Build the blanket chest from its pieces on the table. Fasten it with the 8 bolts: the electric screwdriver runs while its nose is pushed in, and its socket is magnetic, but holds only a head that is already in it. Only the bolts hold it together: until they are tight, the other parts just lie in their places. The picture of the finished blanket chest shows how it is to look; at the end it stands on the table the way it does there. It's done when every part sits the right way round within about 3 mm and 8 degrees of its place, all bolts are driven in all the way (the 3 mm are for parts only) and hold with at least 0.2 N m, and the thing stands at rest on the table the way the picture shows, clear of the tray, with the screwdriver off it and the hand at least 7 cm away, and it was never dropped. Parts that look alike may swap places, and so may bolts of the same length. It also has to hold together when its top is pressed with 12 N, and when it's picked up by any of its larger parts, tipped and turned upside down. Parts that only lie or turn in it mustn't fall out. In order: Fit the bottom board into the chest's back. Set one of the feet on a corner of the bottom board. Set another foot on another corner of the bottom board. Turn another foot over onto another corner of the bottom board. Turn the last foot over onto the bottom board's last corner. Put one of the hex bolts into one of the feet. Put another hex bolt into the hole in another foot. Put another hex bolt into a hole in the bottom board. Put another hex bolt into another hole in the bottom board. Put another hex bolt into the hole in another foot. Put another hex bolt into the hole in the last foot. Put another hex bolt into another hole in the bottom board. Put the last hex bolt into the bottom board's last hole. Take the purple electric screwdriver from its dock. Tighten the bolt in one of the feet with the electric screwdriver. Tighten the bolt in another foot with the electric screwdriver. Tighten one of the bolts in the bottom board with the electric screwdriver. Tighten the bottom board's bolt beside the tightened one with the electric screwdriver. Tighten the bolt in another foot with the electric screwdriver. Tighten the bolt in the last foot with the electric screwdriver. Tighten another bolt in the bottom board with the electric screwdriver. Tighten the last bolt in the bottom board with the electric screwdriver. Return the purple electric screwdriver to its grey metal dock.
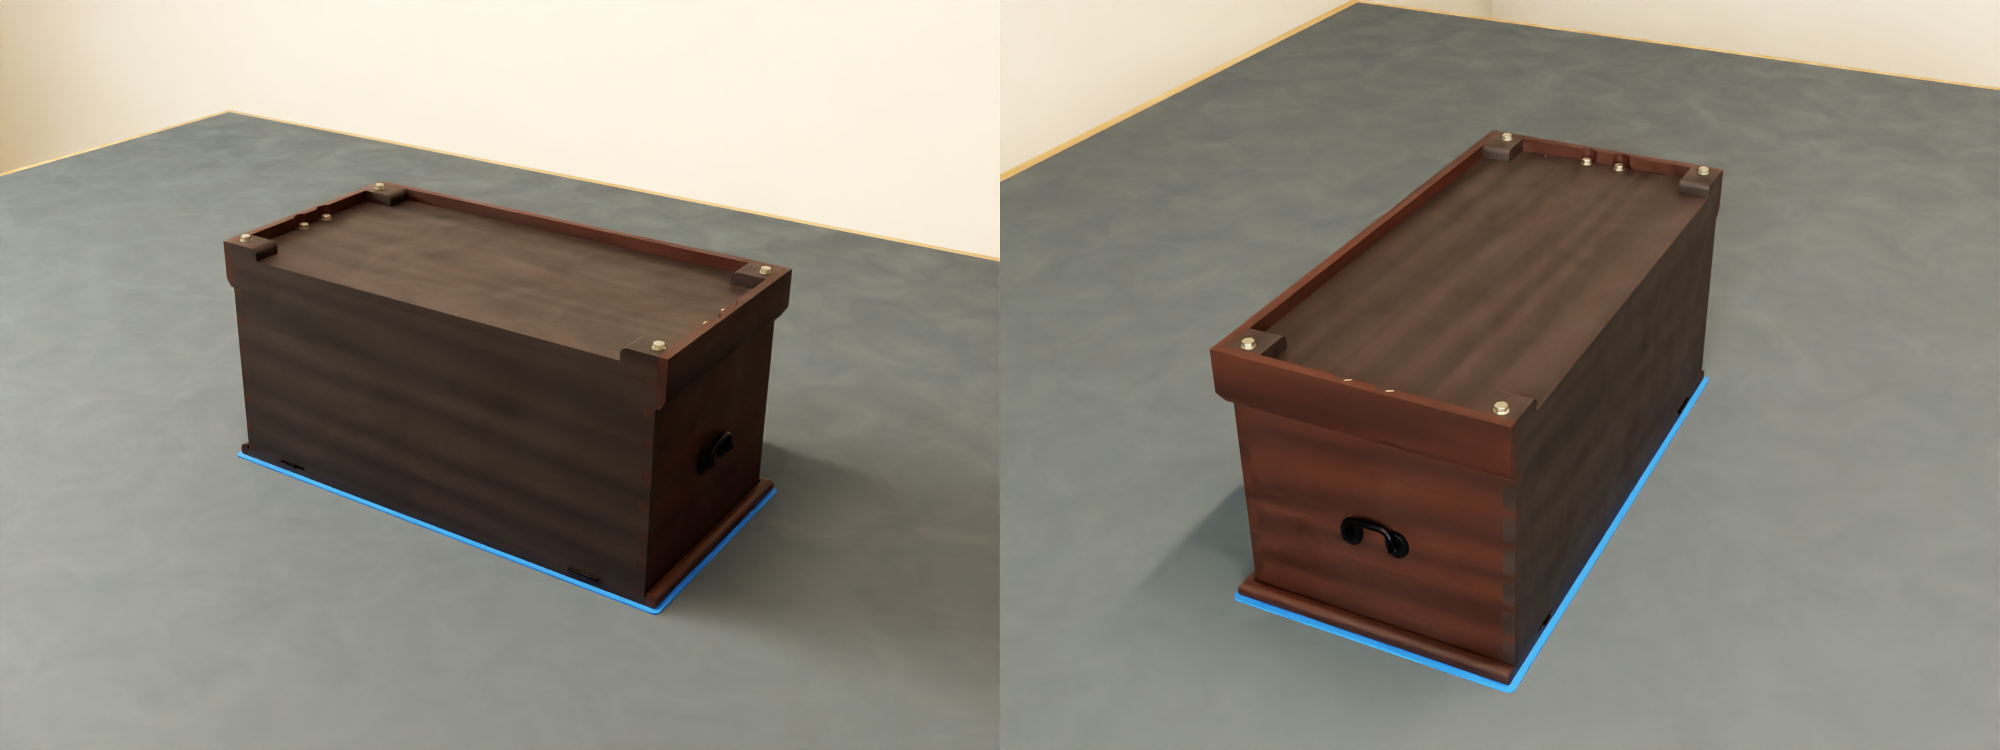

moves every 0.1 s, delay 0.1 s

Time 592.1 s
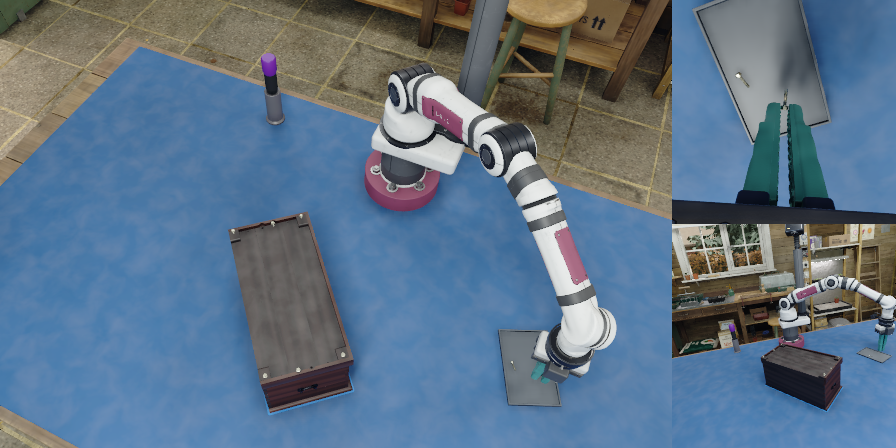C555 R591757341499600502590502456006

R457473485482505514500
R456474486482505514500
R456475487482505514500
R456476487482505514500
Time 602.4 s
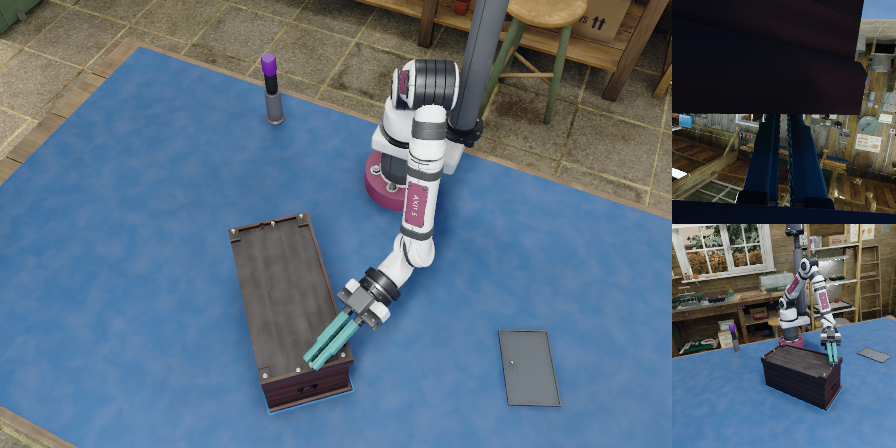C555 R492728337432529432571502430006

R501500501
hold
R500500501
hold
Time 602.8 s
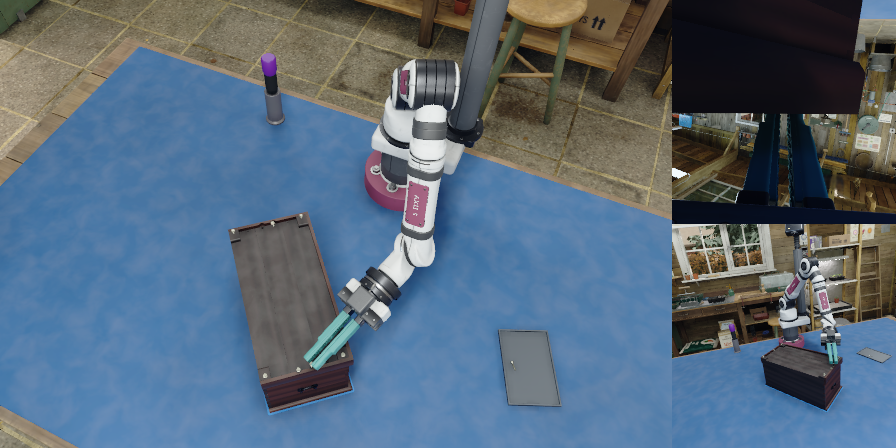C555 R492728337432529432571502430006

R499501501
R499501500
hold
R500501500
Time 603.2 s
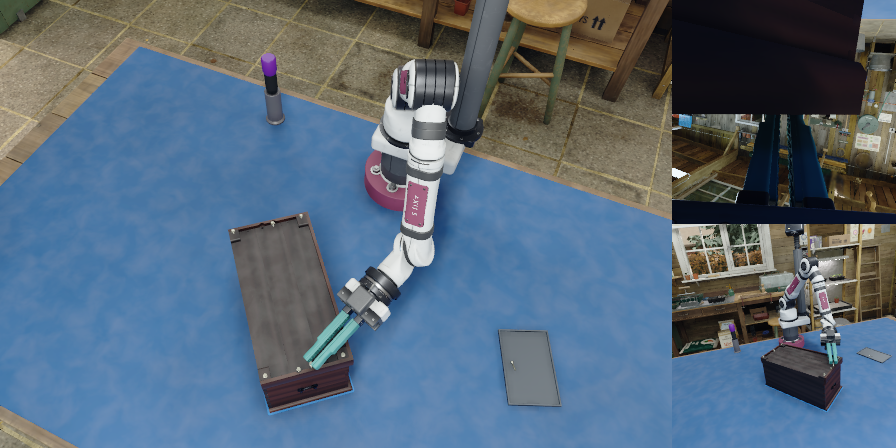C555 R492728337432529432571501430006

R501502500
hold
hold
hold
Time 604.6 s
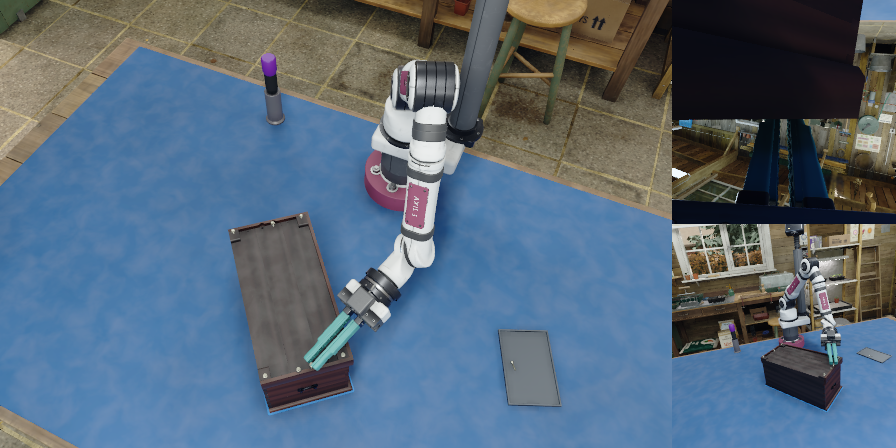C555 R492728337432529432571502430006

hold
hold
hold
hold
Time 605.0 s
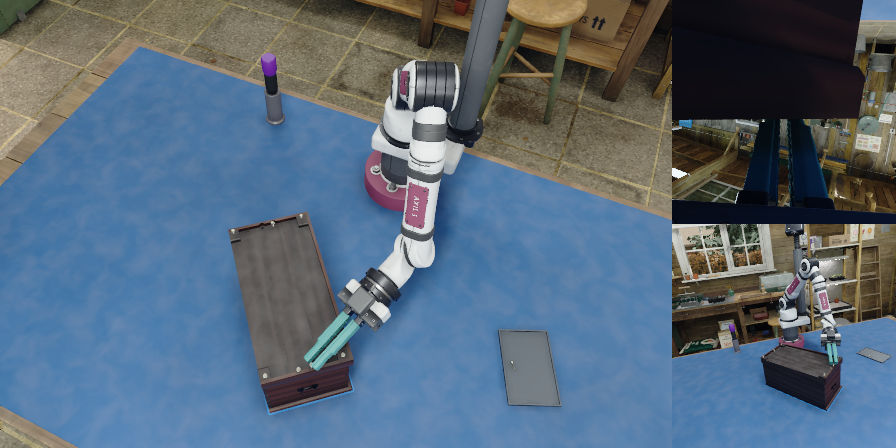C555 R492728337432529432571502430006

hold
hold
hold
hold
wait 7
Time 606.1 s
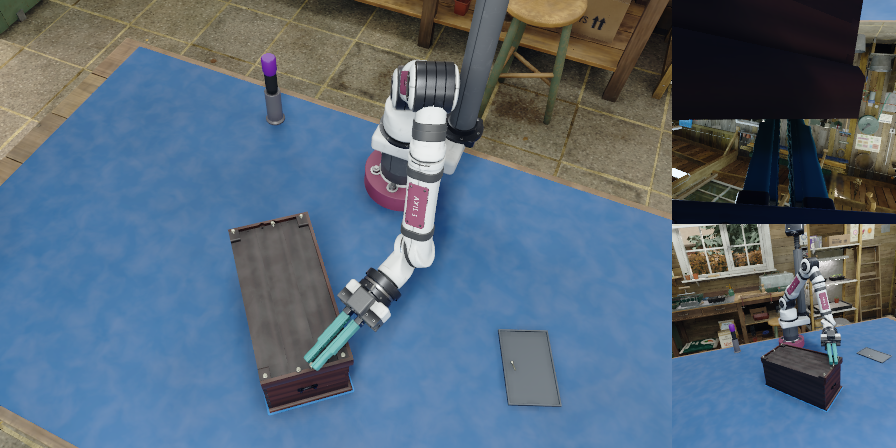C555 R492728337432529432571502430006

hold
hold
hold
hold
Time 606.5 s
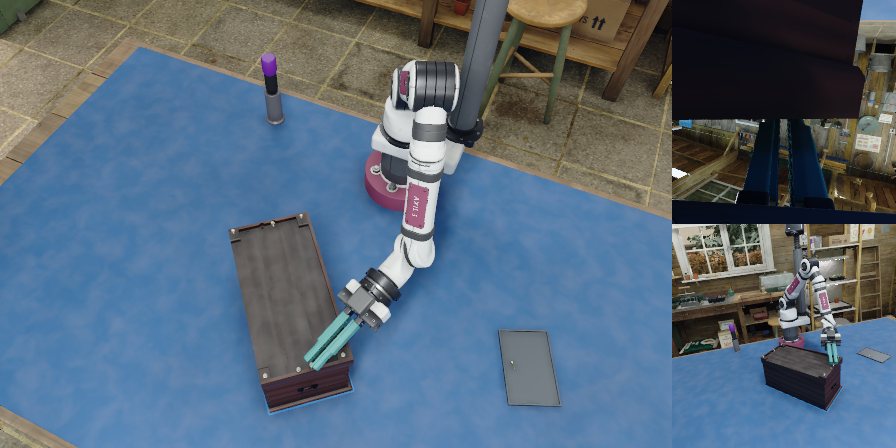C555 R492728337432529432571502430006

R500500500500500500514
R500500500500500500507
hold
hold
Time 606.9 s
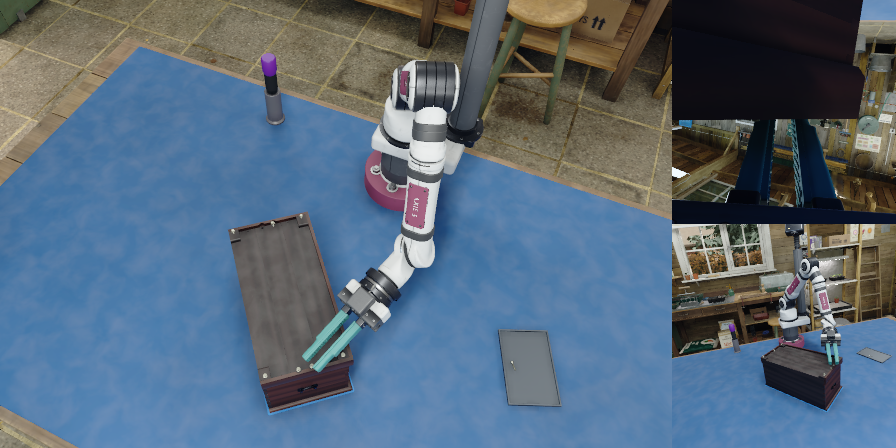C555 R492729337432529432571502430013

hold
hold
hold
hold
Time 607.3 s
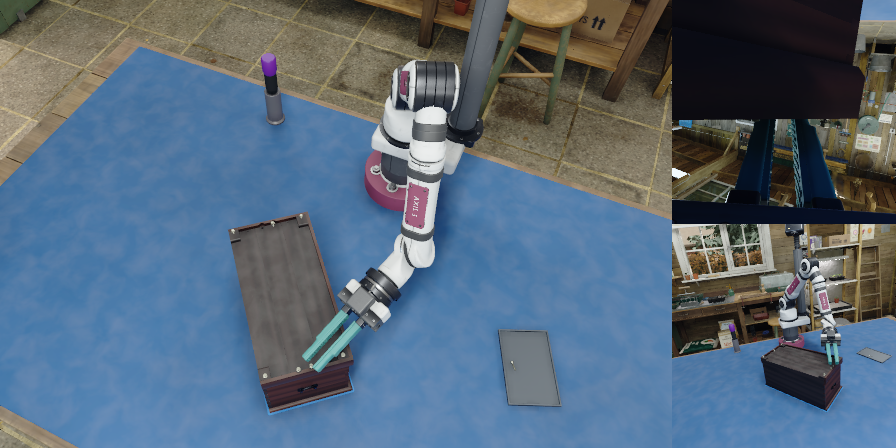C555 R492729337432529432571502430013

hold
hold
hold
hold
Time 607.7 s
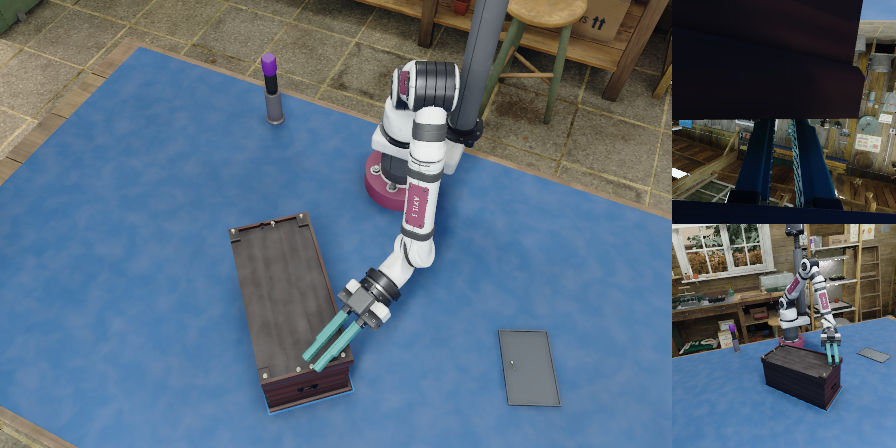C555 R492729337432529432571502430013

hold
hold
hold
hold
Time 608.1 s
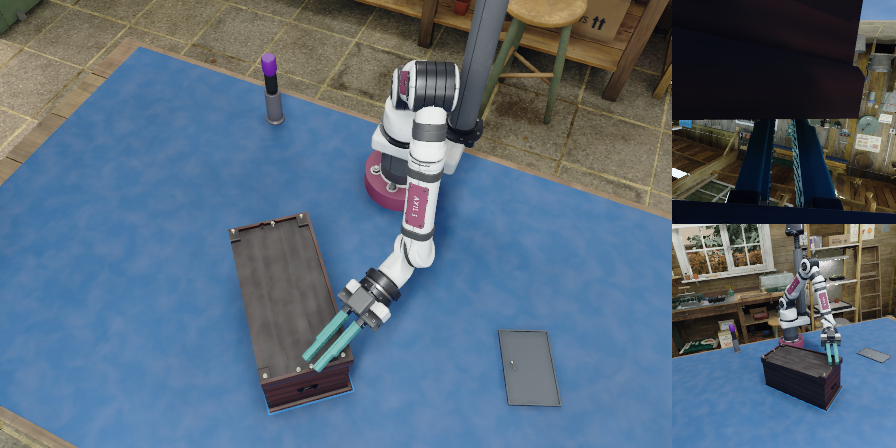C555 R492729337432529432571502430013

hold
hold
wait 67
R501494500
R502486500500500500487
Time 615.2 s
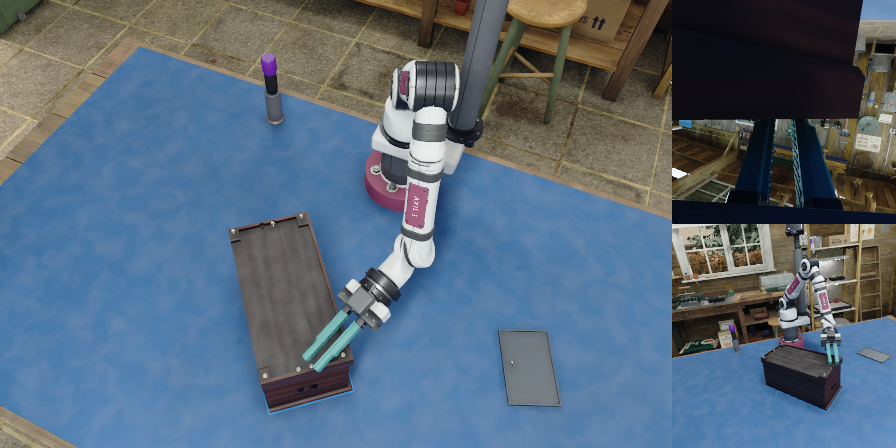C555 R492728337432529432571502430013

R513483498
R527486495
R538493493
R545500493500500499500
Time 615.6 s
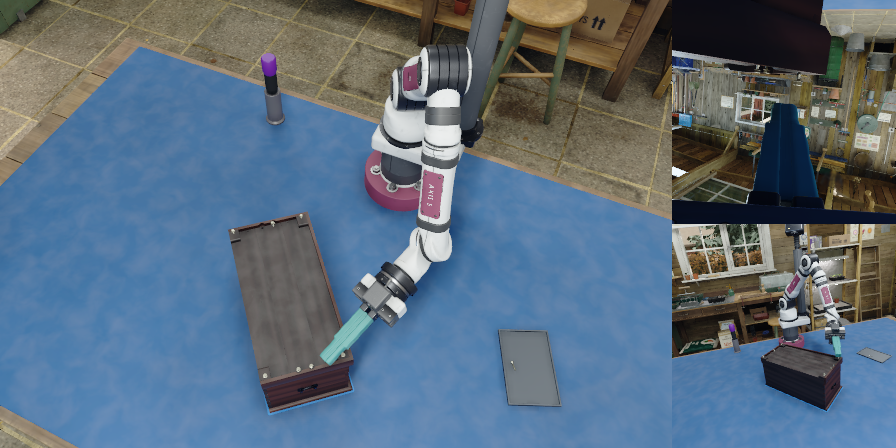C555 R503722335432529433571502429000

R548506495502502495500
R547510497505504491500
R545514499508506487500
R545516500509507484500
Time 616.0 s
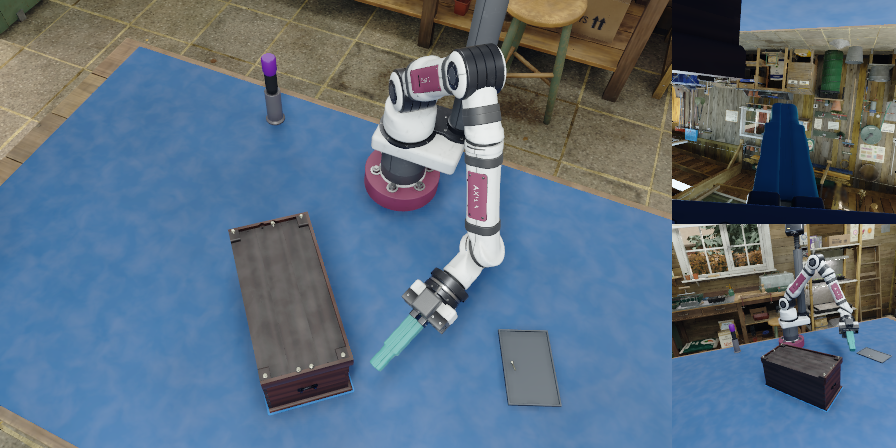C555 R522726334432541439566498425000

R545517502509508483500
R546518505510508482500
R547519508510507482500
R547519509510507482500
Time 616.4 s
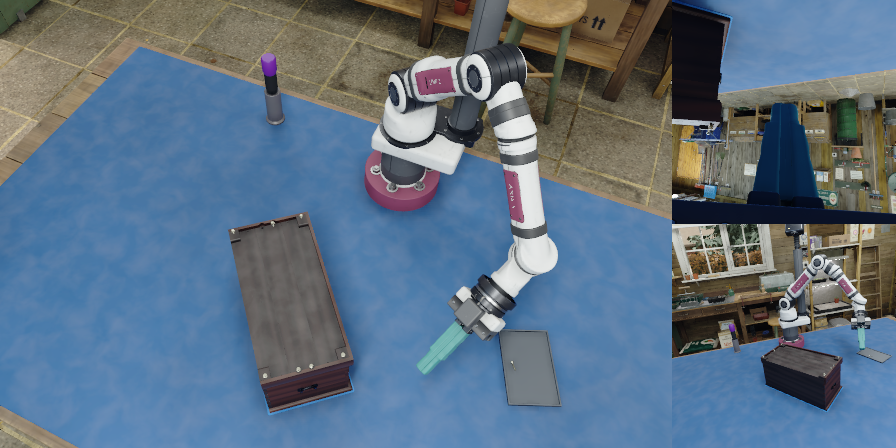C555 R542734337439565454556494417000

R545520510510508481500
R543522512510508481500
R542523514511508481500
R541524515511508481500
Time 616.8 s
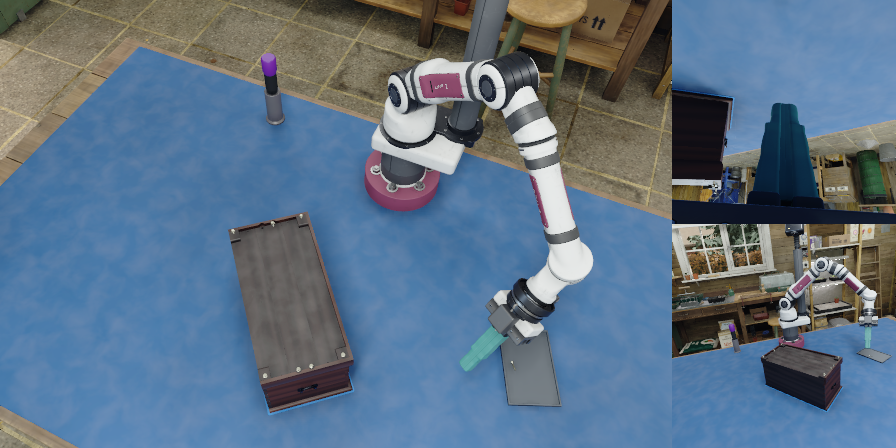C555 R561743342454584472544494410000

R538525516510508481500
R535524516510508482500
R529524514509508483500
R523523512508506486500
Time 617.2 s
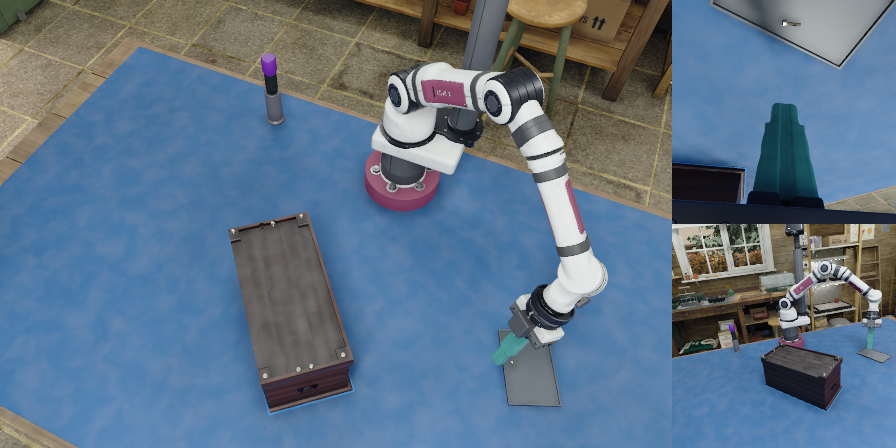C555 R576754349475596489532498405000

R517522508505504490500
R511522505
R505519503501501497500
R501514502
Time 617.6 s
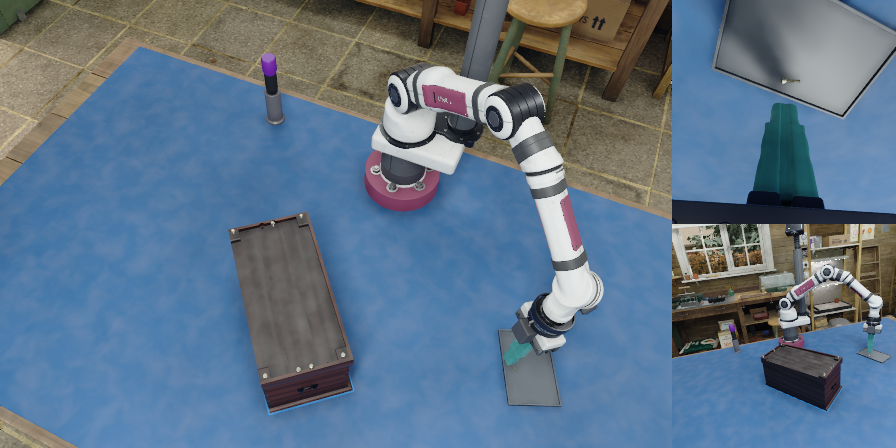C555 R582763352483598495528500404000

R500508500
hold
hold
hold
hold
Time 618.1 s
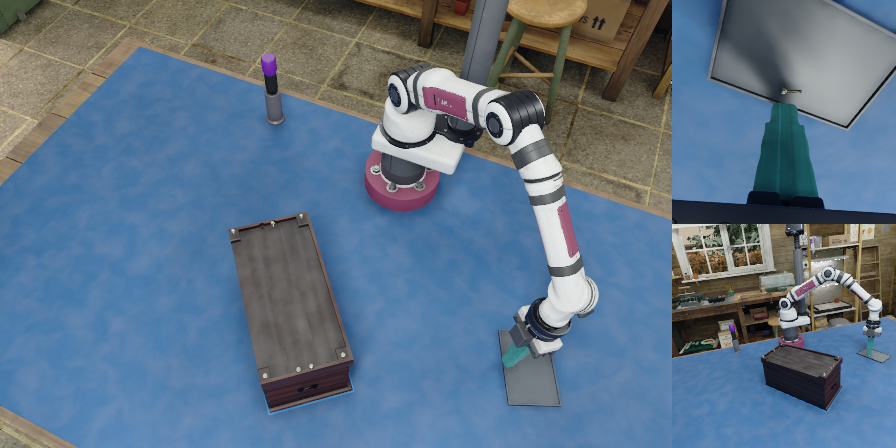C555 R582765352484599495528500404000

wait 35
R500501500
R500504500
R500506500
R500505500
R500504500
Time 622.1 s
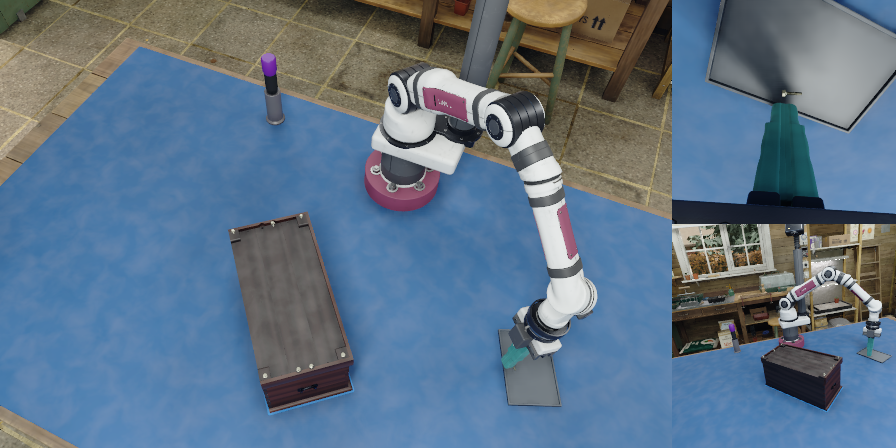C555 R582767352484599495528500404000

R500503500
R501502501
R502500501
R503500501
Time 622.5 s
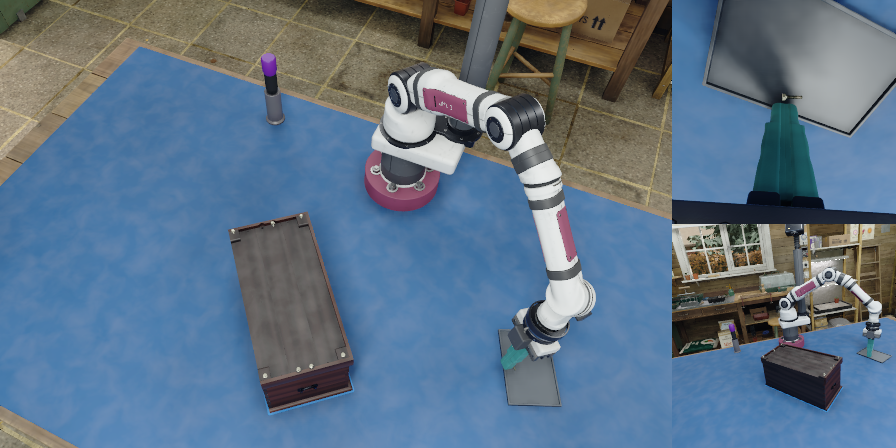C555 R582768352484599495528500404000

R504500501
R505500502
R506500502
R506500501
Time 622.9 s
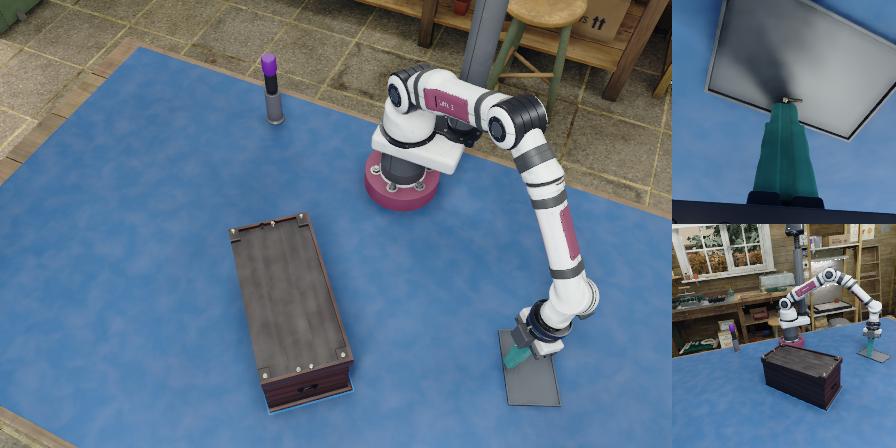C555 R584768353484599495528500404000

R505500501
R503500501
hold
R500499500
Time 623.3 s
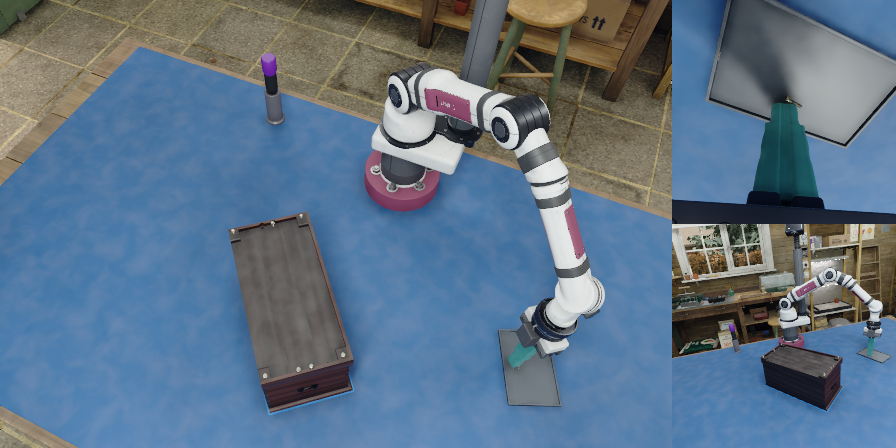C555 R586768353484599495528500404000

R499497500
R499495500
R499493499
R499493499
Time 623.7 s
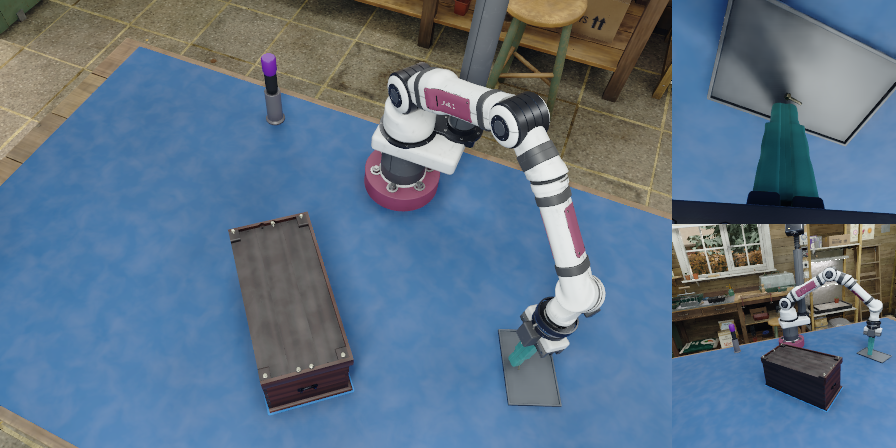C555 R586766353484599495528500404000

R499495500
hold
R500500500
hold
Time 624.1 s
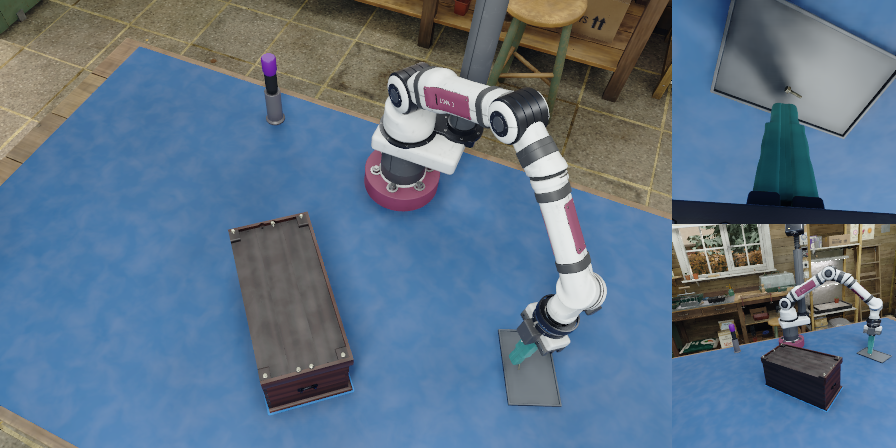C555 R585764353484599495528500404000

hold
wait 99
R500498500499493501500
R501495500498485502500
R503495499496477503500
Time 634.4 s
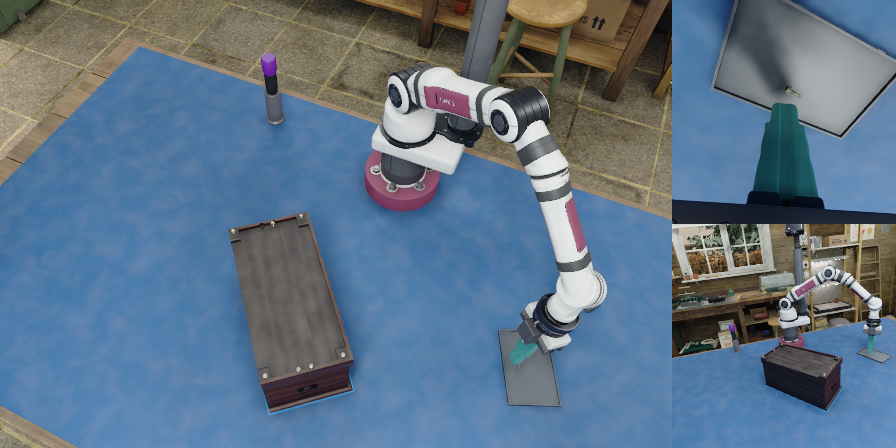C555 R585763353483598492538499408000

R504497500496472503500
R504498501496470504500
R504497500496469504514
R504497500497469504513
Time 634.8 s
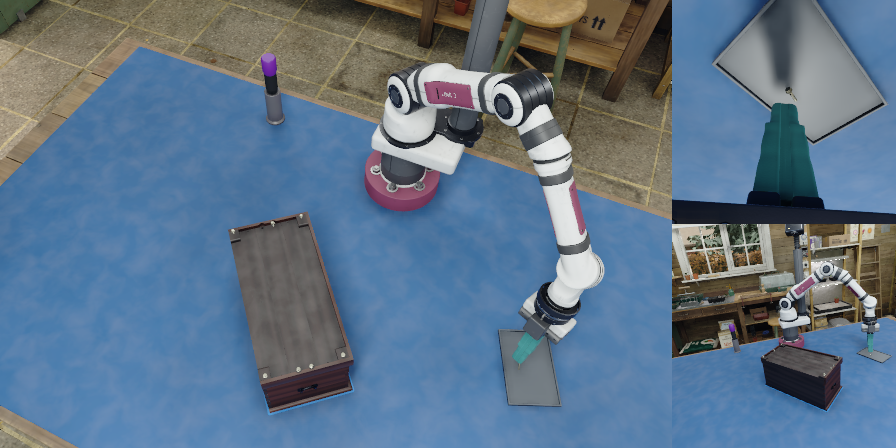C555 R587762353485596478574497433000

R504498500497469504500
R503499500498471504500
R503501500498475503500
R502506500499485501500
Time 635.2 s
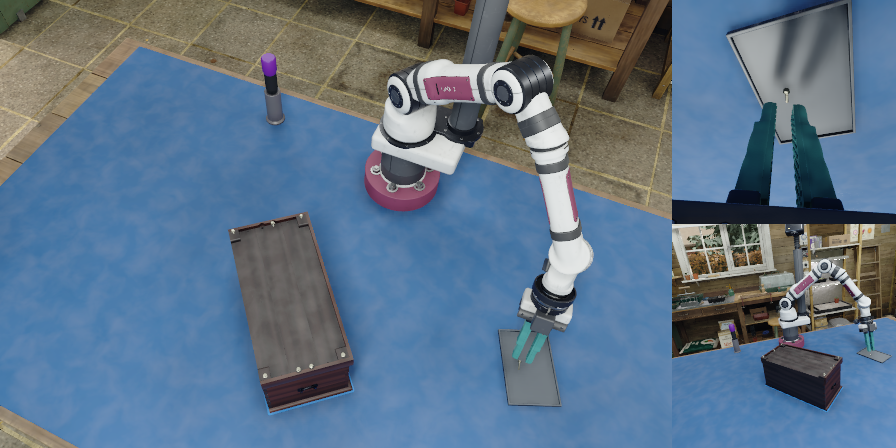C555 R589762353491595469595500470013

R501509500500495500500
R500507500
hold
hold
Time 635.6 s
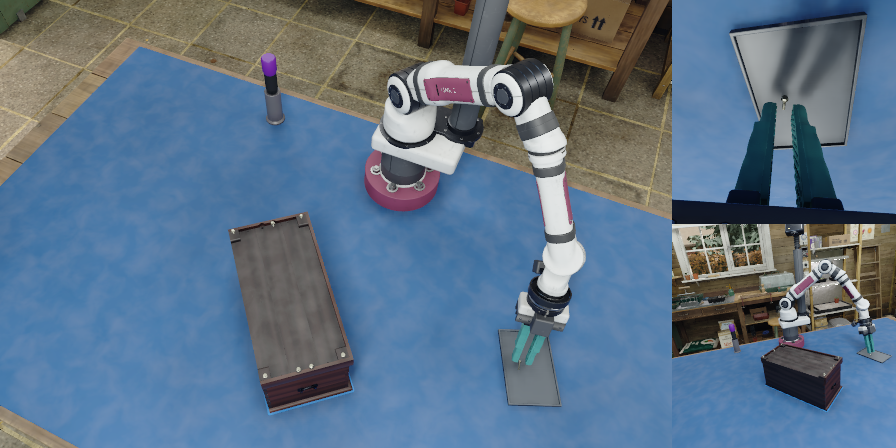C555 R589764352492595469597500474013

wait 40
R500503500
R500507500
R500507500
R501506500
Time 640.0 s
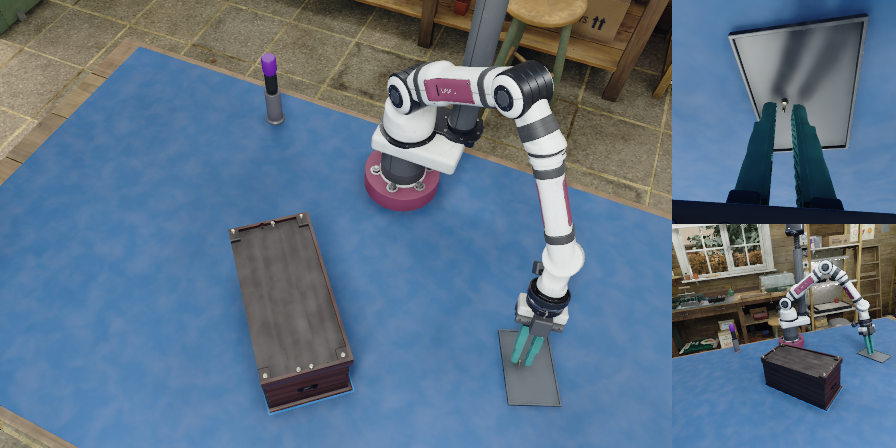C555 R589766352492595469597500474013

R501505500
R500504500
hold
hold
